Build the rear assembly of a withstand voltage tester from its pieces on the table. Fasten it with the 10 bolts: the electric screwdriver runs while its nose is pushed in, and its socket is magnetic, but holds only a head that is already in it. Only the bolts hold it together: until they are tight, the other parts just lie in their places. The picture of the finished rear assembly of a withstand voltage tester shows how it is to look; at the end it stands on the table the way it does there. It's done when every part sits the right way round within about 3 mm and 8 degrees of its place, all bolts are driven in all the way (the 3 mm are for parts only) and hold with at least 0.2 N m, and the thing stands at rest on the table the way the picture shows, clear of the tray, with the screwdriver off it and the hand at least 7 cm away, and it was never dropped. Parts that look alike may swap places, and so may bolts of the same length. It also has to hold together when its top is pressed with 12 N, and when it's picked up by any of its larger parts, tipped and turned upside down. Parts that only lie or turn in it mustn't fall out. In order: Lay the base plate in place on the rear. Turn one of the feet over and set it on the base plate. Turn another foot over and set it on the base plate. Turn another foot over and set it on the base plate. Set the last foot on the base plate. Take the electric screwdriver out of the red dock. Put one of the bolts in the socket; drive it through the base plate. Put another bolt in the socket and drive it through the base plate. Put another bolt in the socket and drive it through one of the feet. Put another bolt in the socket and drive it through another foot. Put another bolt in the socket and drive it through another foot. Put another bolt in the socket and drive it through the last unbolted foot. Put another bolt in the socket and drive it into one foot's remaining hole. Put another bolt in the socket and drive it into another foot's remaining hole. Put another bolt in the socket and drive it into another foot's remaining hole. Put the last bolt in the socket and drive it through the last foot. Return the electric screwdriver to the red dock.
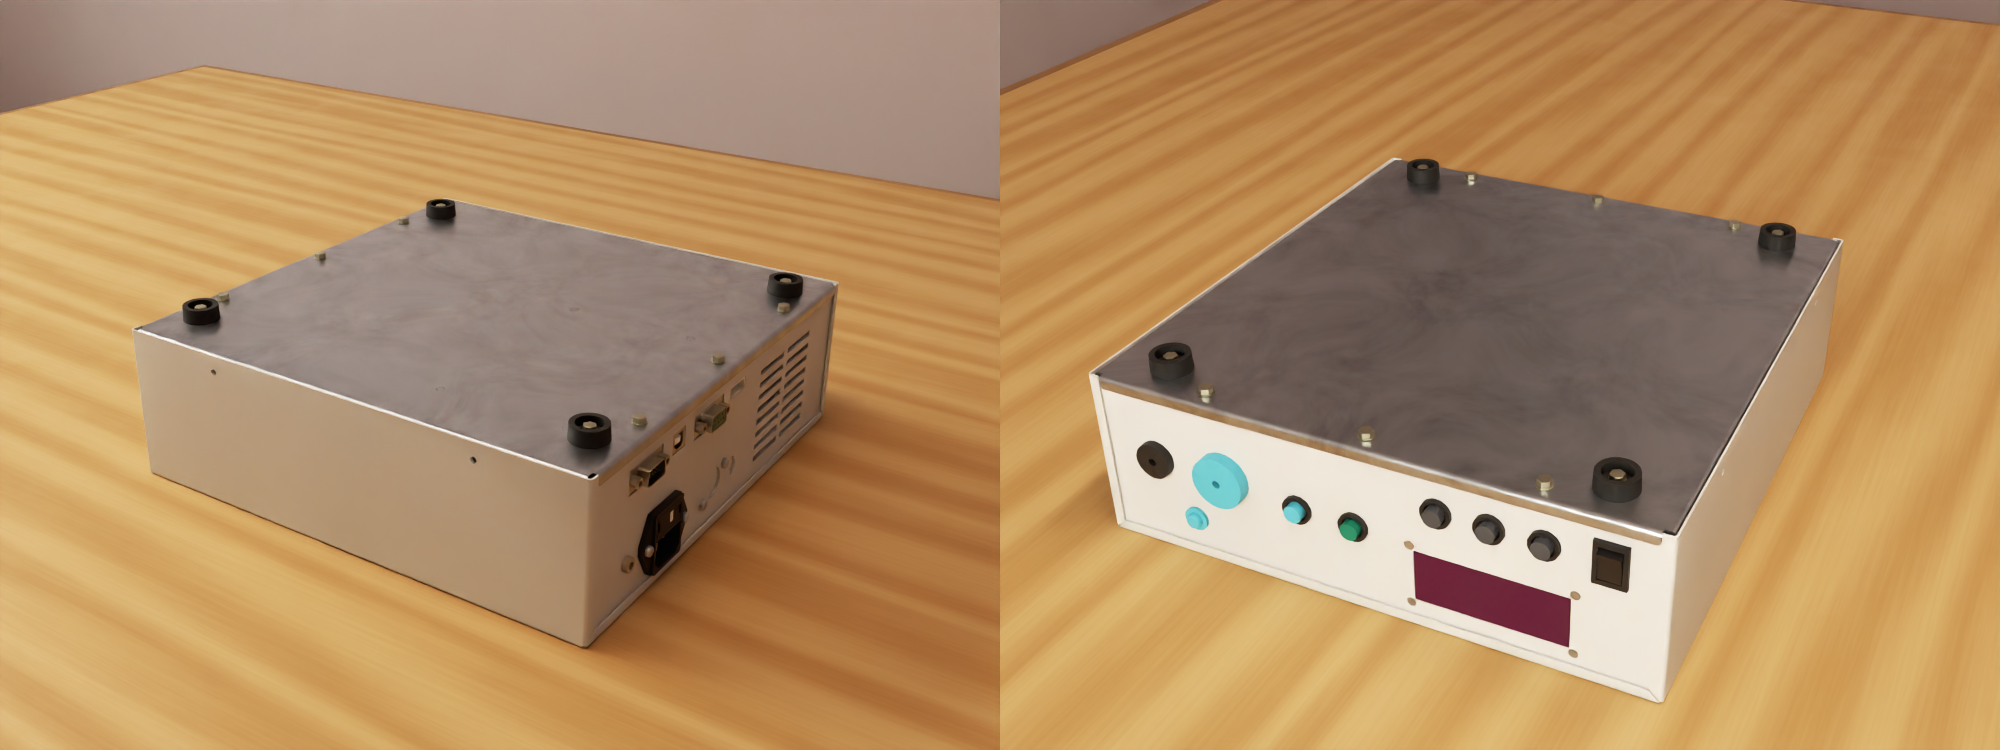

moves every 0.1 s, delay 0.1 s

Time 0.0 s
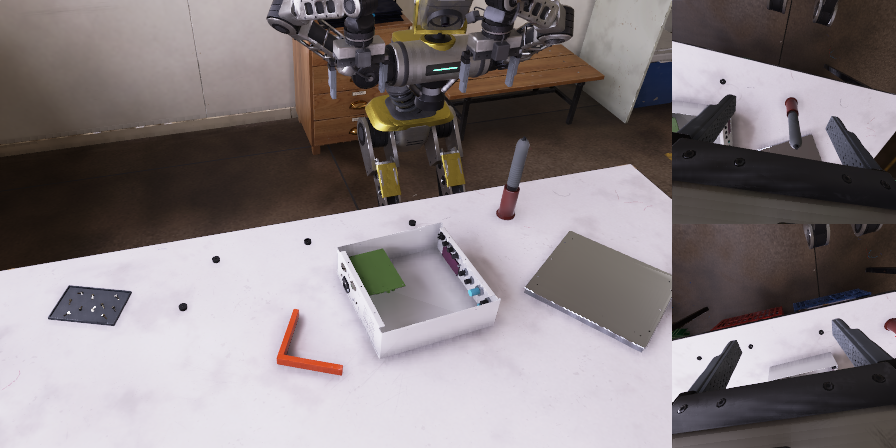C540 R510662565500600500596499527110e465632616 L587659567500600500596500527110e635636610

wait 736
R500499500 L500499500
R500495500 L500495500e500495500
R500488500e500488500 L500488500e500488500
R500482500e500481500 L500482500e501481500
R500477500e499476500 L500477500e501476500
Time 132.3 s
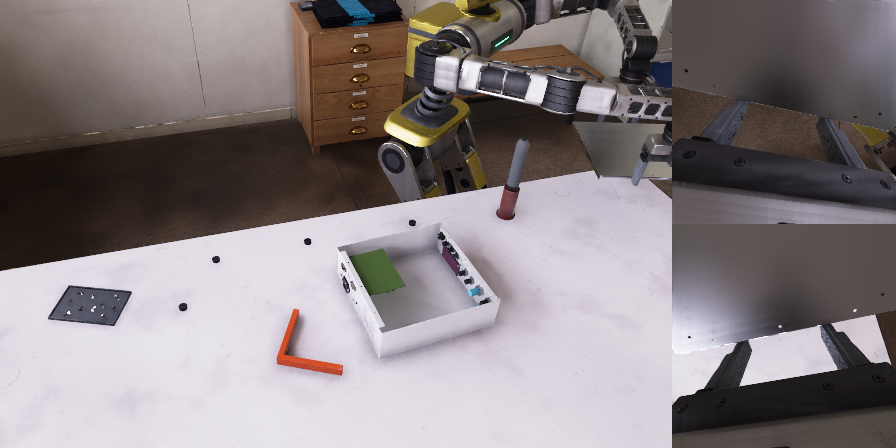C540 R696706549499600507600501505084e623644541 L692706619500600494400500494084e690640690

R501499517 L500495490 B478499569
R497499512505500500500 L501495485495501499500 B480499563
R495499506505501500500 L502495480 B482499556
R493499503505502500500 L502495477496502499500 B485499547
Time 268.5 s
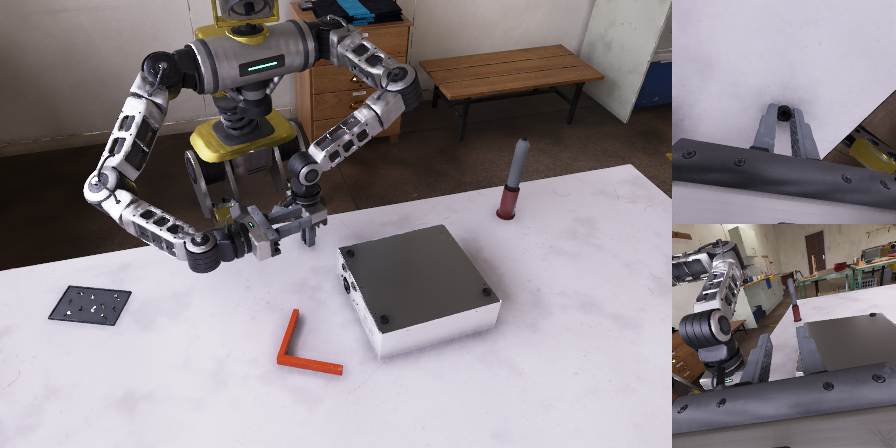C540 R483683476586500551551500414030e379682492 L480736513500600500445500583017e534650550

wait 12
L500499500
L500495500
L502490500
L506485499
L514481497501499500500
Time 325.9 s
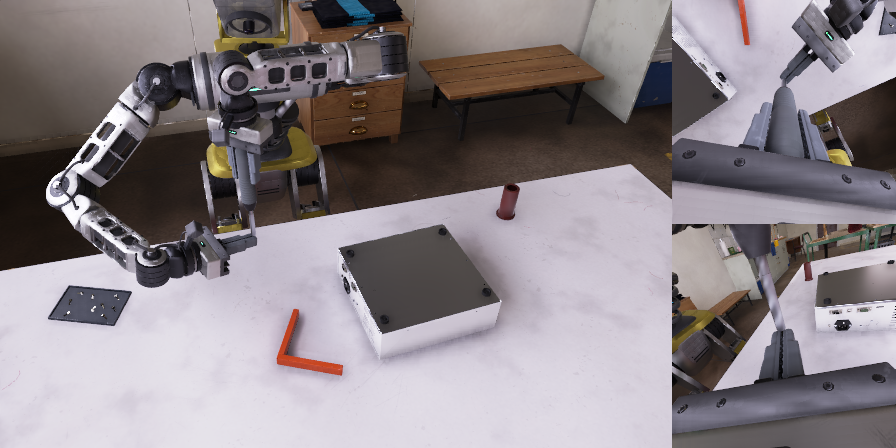C540 R455701477581517556557501418002e357685494 L455661477500600500410500544030e520612507

R500501500500500500515
R500501500500500500508
hold
hold
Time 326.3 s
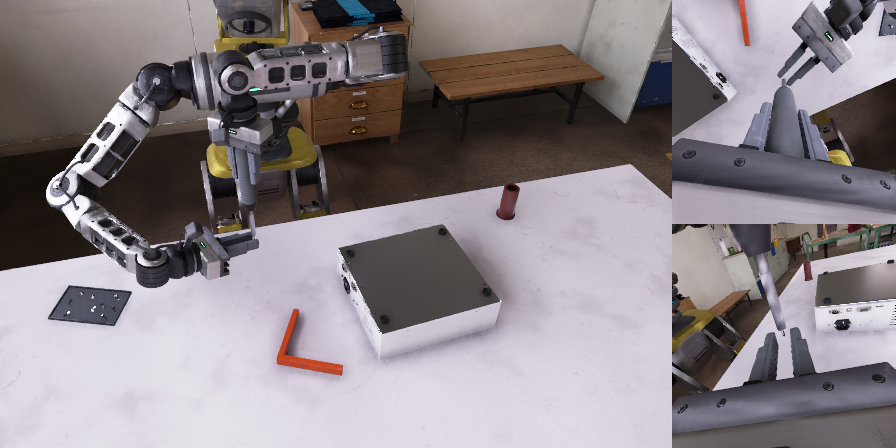C540 R455701477581517556557501418009e358685494 L455661477500600500410500544030e520612507

hold
hold
hold
hold
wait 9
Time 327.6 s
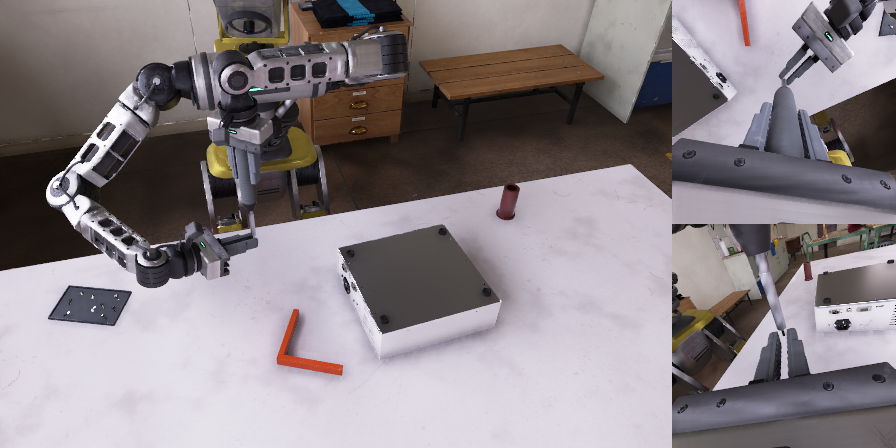C540 R455701477581517556557501418009e358685494 L455661477500600500410500544030e520612507

hold
hold
hold
hold
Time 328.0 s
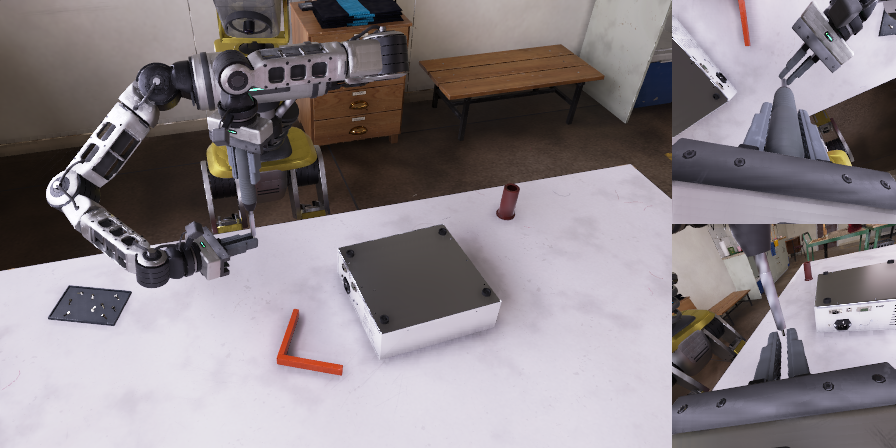C540 R455701477581517556557501418009e358685494 L455661477500600500410500544030e520612507

R499500499
R496500498 L500498500
R491500496498499500500 L501497499
R483502494496499501500 L504496499
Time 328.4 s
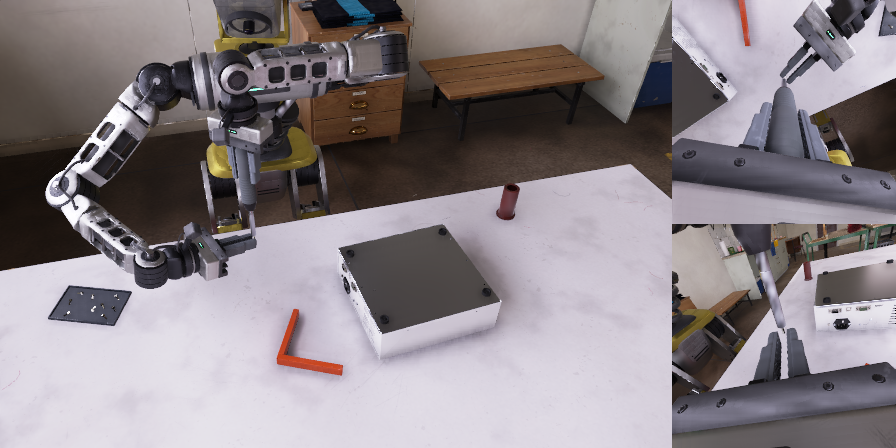C540 R453701476581518557558500418009e357685495 L455661477500600500410500544030e520612507

R474503492492498503500 L510495497500501500500
R464505493487497505500 L520495493500502500500
R457505494483496507500 L530496490500503500500
R452505495480495508500 L539497487500504500500
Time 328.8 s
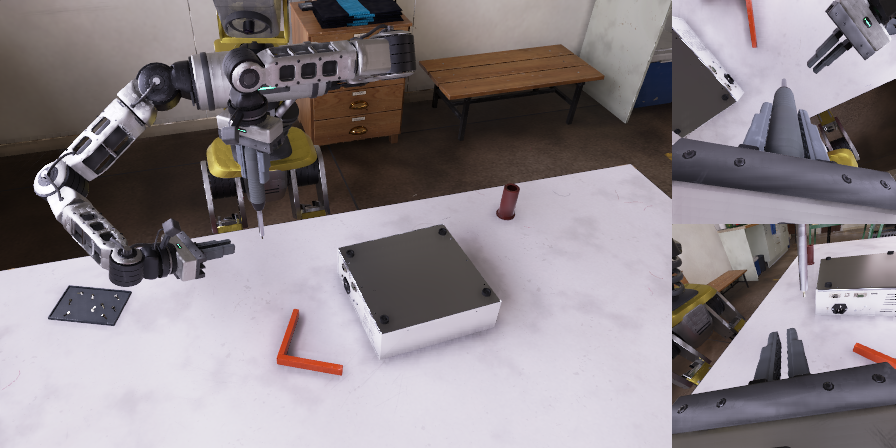C540 R435703472576537554562487423009e349678497 L465659473500600500412500547030e527612508

R450505494479494509500e475471512 L544498485500504500500
R448504493479493509500 L546499485500504500500
R447504493479491510500 L546499485500504500500
R448505493479490510500 L545501484500504500500
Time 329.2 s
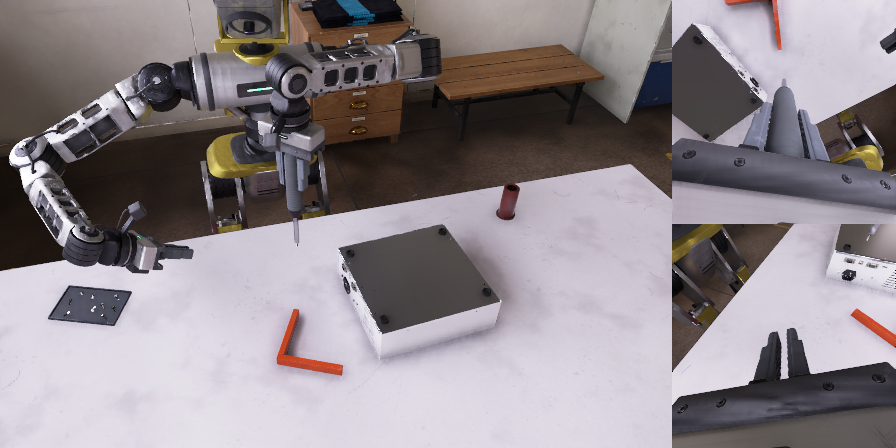C540 R412705469563563545573472437009e339666503 L486659467499600500415500553030e539616512

R448505492480490510500 L544505484500504499500e521506509
R448504493481490511500 L543510483500504499500
R449505493482489511500 L541514485500504500500
R449506493482488512500 L537517488500504500500
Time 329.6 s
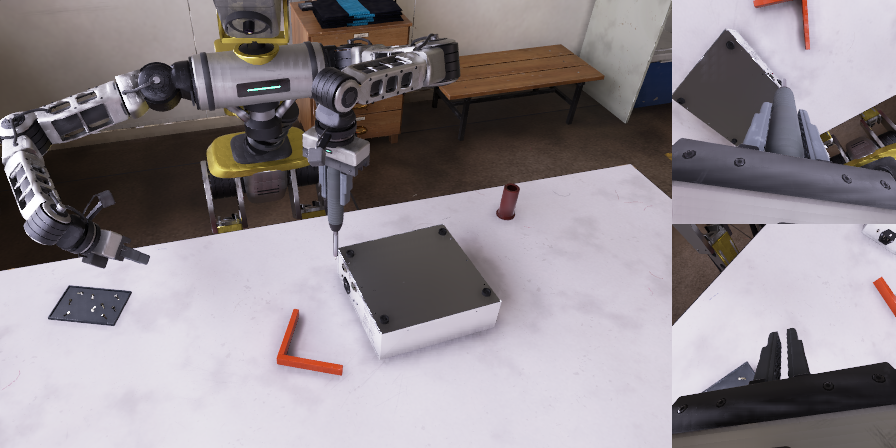C540 R393707466548581534584469456009e333656511 L502664461500600500418500557030e548620515

R450509493483487513500 L529516491500503500500
R452516494484486513500 L519511494500502500500
R454524494485486514500 L510506497
R456530494486486515500 L504502499
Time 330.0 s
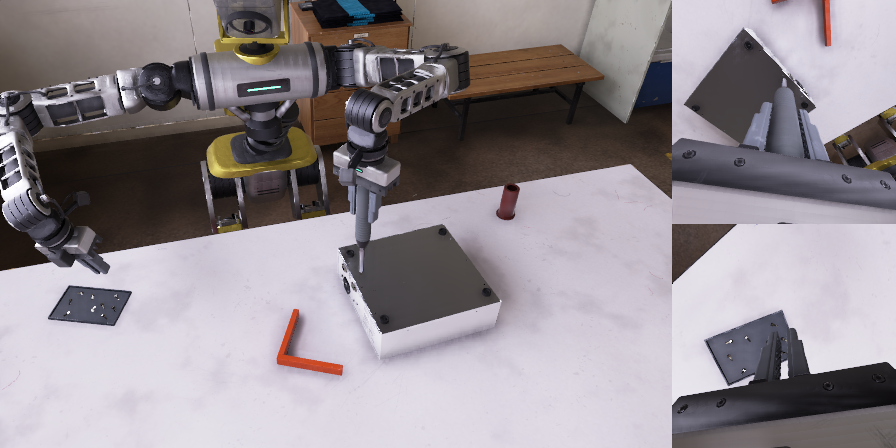C540 R369716462522596517597481485009e329648517 L512669458500600500420500560030e553624517

R459531493487486514500
R464529493488487513500
R470523495490490510500
R480516497493493507500
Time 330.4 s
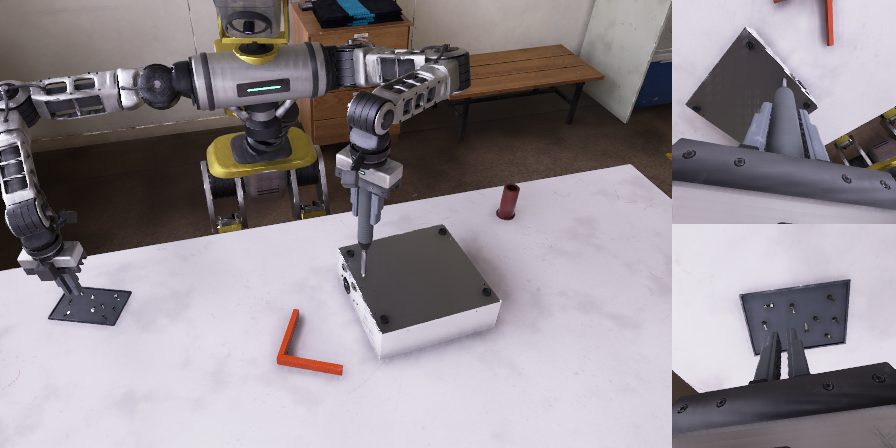C540 R354728460503600503600497504009e328645520 L512669458500600500420500560030e553624517

R488509498496496504500 L499499500500501500500
R496504499498499502500
R499500500
hold
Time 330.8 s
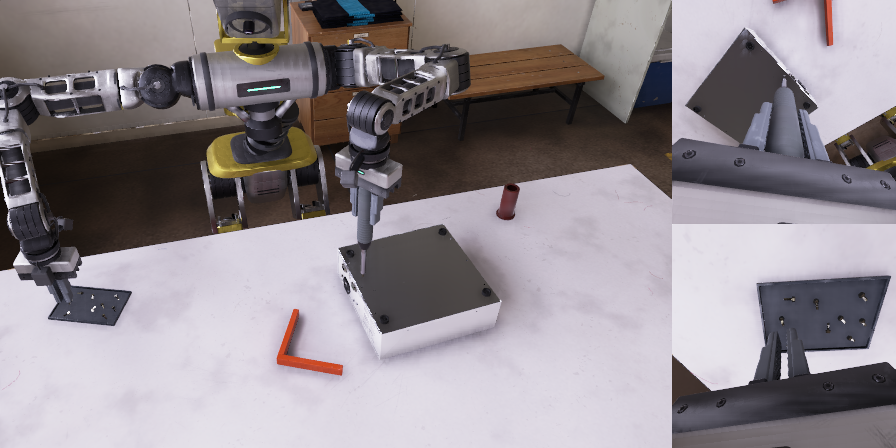C540 R352729459500600500600500506009e328645521 L512669458500600500420500561030e552624517

hold
hold
hold
hold
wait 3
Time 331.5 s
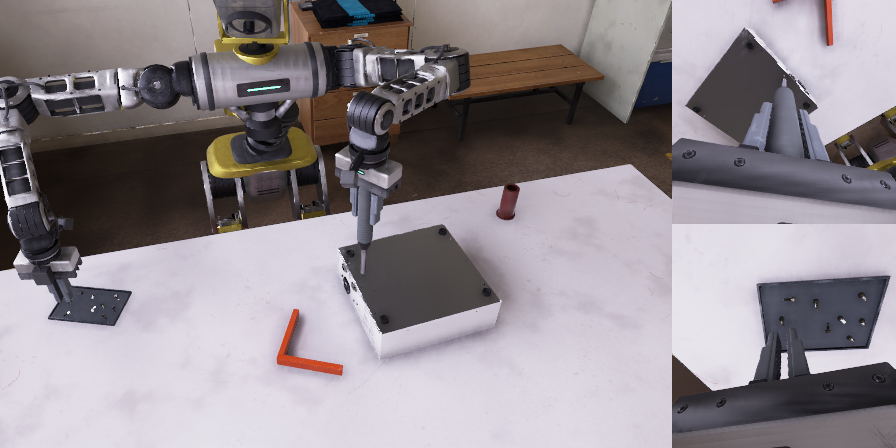C540 R352729459500600500600500506009e328645521 L512669458500600500420500561030e552624517

hold
hold
hold
hold
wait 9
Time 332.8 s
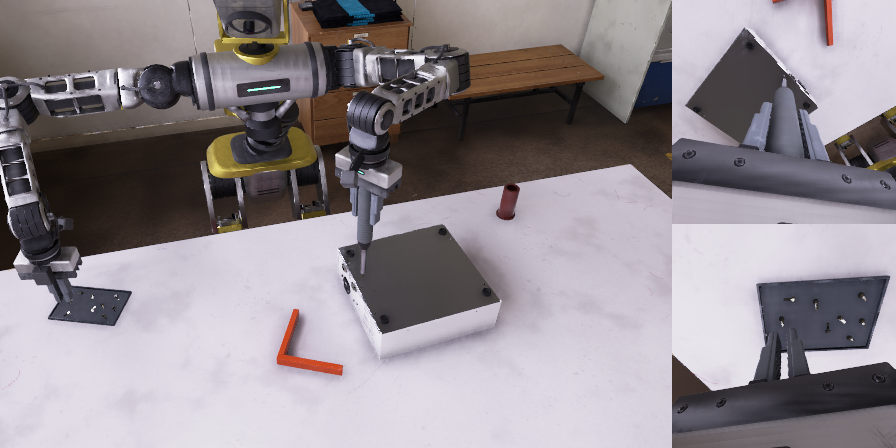C540 R352729459500600500600500506009e328645521 L512669458500600500420500561030e552624517

hold
hold
hold
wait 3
R500504501500501500500 L500503501
